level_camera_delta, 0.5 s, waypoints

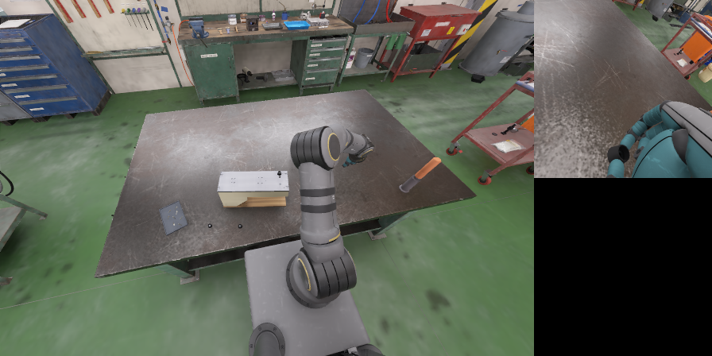R 365 620 529, -20 98 8, 85 14 51, 6, tips 14 26 90, 15 52 91, 5 36 58. Base. Camera 1550, 0 81 59, 100 0 0

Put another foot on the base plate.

R312433484494497504498t500501499i500499500m500500500 B500500500
